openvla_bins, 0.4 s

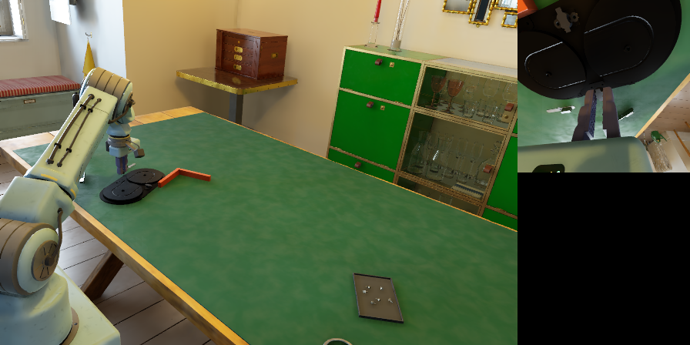R -447 -10 1319, -10 91 41, -38 35 -86, 11. Base. Camera 640, 8 -91 -42

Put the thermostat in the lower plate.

116 142 148 129 115 121 0 128 128 128
